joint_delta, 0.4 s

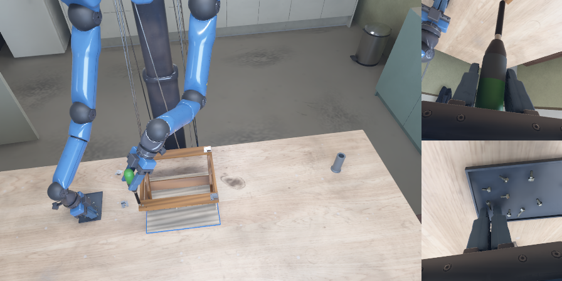R joints 28 24 37 16 -73 -132, 462 -353 783, -5 31 -95, -99 -14 0, 8. L joints -27 21 97 21 -83 -28, 563 -118 1116, 32 -56 -76, 86 51 -1, 39. Torso joints 832. Base. Camera 1253 102 2051, -67 7 -74, 13 99 -3

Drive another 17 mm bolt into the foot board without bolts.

R500510473501517496501 L500498497500505498490 B500500500
